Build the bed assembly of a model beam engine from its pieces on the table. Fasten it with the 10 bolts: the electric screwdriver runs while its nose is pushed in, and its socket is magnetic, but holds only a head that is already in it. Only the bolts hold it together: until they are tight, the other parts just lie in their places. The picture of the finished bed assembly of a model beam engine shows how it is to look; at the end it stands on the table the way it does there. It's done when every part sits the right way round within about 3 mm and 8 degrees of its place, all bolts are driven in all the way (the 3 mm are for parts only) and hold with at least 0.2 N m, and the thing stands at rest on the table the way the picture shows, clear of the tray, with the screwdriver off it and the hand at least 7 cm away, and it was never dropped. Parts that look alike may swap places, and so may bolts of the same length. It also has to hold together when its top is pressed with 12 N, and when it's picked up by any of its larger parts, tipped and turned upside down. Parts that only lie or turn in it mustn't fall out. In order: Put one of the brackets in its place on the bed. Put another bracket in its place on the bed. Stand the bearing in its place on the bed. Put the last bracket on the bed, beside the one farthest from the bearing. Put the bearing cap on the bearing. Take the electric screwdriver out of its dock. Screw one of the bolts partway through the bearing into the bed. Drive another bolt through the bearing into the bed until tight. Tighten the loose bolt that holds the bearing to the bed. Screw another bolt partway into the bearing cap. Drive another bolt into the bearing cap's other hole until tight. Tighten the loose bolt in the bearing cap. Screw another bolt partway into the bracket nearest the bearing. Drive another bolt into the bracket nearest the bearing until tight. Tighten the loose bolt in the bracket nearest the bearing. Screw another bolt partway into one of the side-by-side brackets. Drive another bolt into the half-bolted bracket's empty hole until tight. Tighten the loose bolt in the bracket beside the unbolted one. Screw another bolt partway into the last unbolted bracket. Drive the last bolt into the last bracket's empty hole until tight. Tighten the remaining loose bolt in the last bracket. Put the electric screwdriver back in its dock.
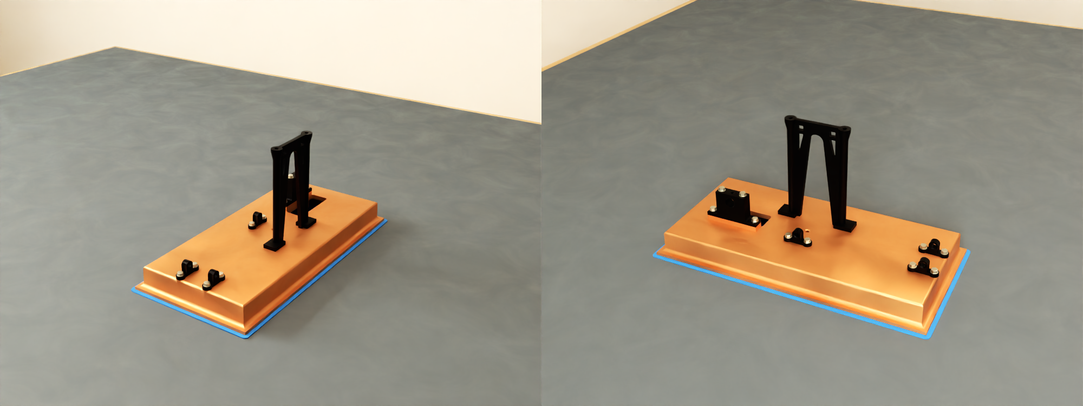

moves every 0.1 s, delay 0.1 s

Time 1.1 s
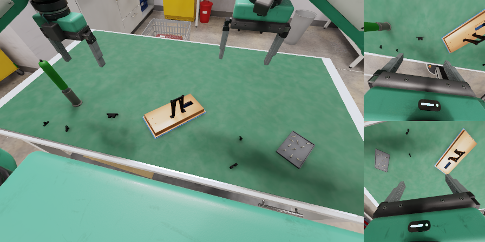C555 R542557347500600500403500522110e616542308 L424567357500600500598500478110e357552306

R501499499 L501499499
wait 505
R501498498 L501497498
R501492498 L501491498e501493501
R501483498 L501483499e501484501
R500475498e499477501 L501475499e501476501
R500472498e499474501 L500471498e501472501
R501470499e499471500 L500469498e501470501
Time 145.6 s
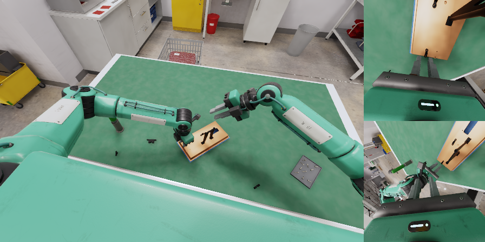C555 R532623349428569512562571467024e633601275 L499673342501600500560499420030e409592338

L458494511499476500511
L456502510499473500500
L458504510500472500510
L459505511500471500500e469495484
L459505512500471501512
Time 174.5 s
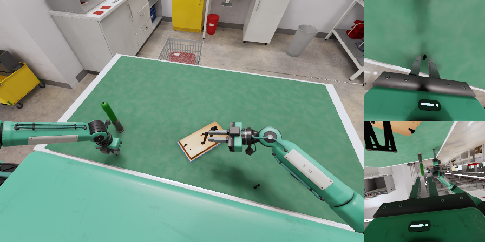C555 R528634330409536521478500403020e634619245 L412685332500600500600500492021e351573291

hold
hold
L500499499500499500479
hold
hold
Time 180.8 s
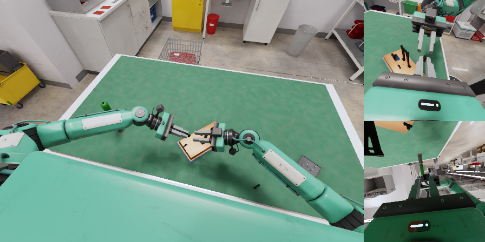C555 R512641333409535524475501403023e624626251 L506641335591535480478502403008e374603306

R492503500
R493503501
R495501501
R498500500
hold
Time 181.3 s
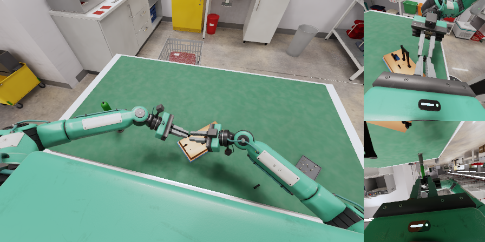C555 R509642334409534524475501403018e622627252 L506641335591535480478502403008e374603306

R501499499500500500482
hold
hold
hold
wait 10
L500499498500500500514
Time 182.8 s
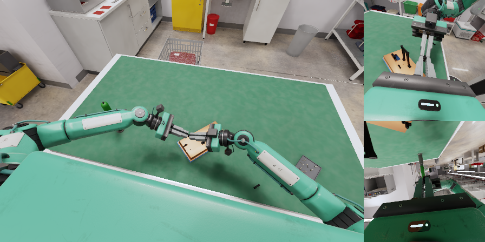C555 R509642334409534524475501403005e622627252 L506641335591535480478502402008e374603306

L500499498500500500513
L500499499
hold
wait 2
R503499498 L497498500
R512496496 L488495502
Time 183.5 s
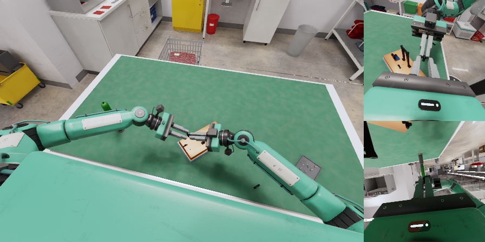C555 R509642334409534524475501403005e622627252 L506641335591535480478502402021e374603306

R517497495501498497500 L477493503500502503500e487484498
R512509495502490489500 L467494504501508510500
R503521497502483482500 L462498505502513517500
R496525500503481478500 L463504505503514523500
R494524500503481475500 L465508504504512527500
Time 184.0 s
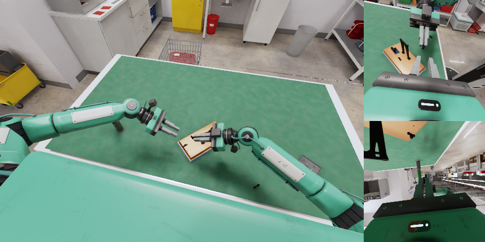C555 R514647333414549511491507401005e624622261 L491639337581550470466499406021e368591309

R495521499504482475500 L468509503506509529500
R497519500504483475500 L471509502507506530500
R498518501505483474500 L472509503509502530500e507482517
R498518502505484473500 L472510504511499530500
R498519502506486473500 L472509505512496529500
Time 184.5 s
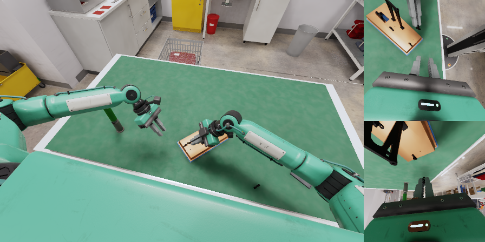C555 R511658333443582493527511404005e615614283 L475645339543586471460490409021e369581315

R497518502507487473500 L473507506513494527500
R498518502507488472500 L473507506514493524500
R498519502507490474500 L475507505514493519500
R498523502507492478500 L480505504511494514500
R498525502505494484500 L486502503507496509500
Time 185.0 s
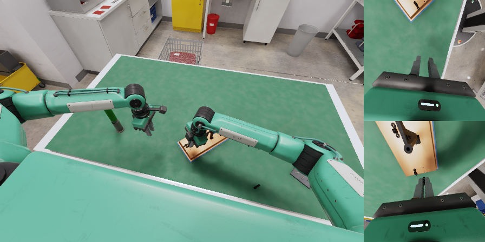C555 R510669335489599497550503414005e599608298 L461649342506600495474497403021e371578318

R500523500503497492500 L494500501503498505500
R501517499
R501509498
hold
L500499499
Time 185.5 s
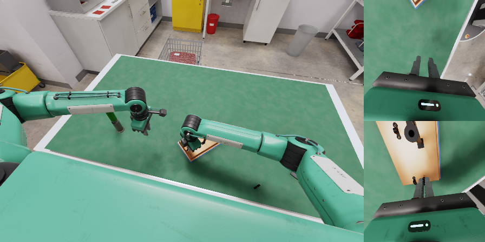C555 R510678335500600501554501416005e595610299 L459649343499600499477499403021e371579318

hold
hold
R501499499
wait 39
R501500499
R502502500499500499500
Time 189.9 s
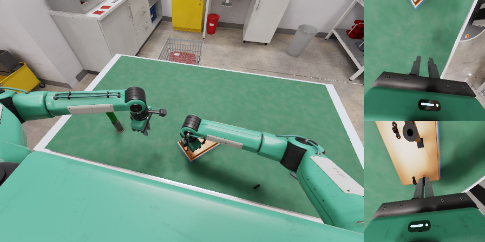C555 R510678335499600501554501416005e595610299 L459649343499600499477499403021e371579318

R503504500
R502505500
R501504499
R500502499
R500501499
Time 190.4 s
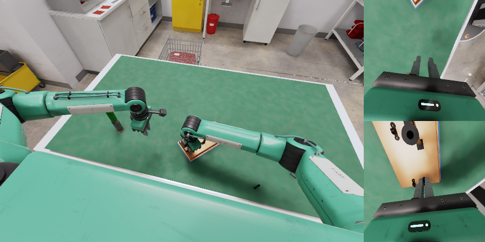C555 R510680336500600500554499416005e594611299 L459649343499600499477499403021e371579318

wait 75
R501500499
hold
R502500500
R502499500
hold
R501499499
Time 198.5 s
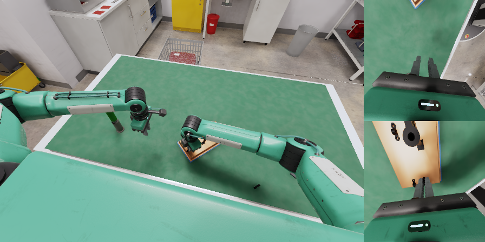C555 R511680336500600500554499416005e594611299 L459649343499600499477499403021e371578318

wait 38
R501499499500500500514
R501499499500500500509
hold
hold
hold
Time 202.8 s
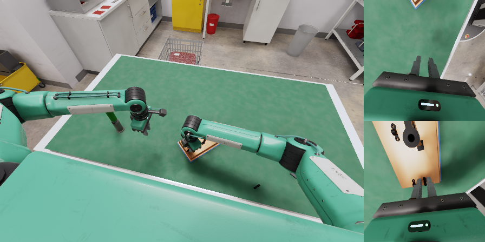C555 R511680336500600499554499416014e594611299 L459649343499600499477499403021e371579318

L509496497500497499500
L521492495499493496504
R500492498 L534487494496486493500
R500481498500500500505 L544483494492479490500e518507515
R510474493500496500500 L548482493490474488500
